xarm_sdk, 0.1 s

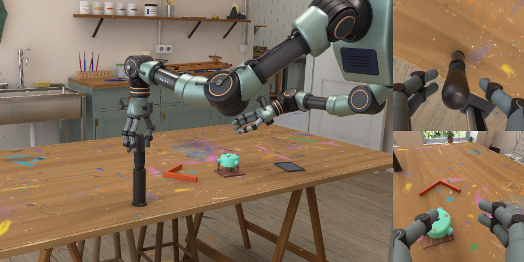R 659 26 163, 40 79 -47, 91 -41 9, 59, tips 0 -39 145, 12 38 147, -12 37 147. L 512 540 188, -2 1 -100, 42 -91 -1, 61, tips 0 40 146, 12 -38 147, -12 -38 147. Base. Camera -790 1260 553, 80 -57 -21, -58 -82 3
right.set_servo_cartesian([659.0, 25.7, 162.5, 168.7, -61.3, 75.9])
right.set_gripper_position(399)
right.move_thumb(0.0, -38.8, 145.4)
right.move_index(11.5, 37.7, 146.6)
right.move_middle(-11.5, 37.4, 146.5)
left.set_servo_cartesian([512.4, 540.3, 187.6, -179.3, 0.8, 24.7])
left.set_gripper_position(413)
left.move_thumb(0.0, 39.9, 145.6)
left.move_index(11.5, -38.4, 146.9)
left.move_middle(-11.5, -38.5, 146.5)
base.move(0.0, 0.0, 0.0)

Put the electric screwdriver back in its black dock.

right.set_servo_cartesian([659.2, 25.6, 162.3, 168.7, -61.4, 75.9])
right.set_gripper_position(403)
right.move_thumb(0.0, -39.1, 145.4)
right.move_index(11.5, 37.5, 146.6)
right.move_middle(-11.5, 37.8, 146.5)
left.set_servo_cartesian([512.6, 541.7, 226.4, -179.3, 1.0, 24.8])
left.set_gripper_position(414)
left.move_thumb(0.0, 39.6, 145.6)
left.move_middle(-11.5, -38.3, 146.5)
base.move(0.1, 0.0, 0.0)
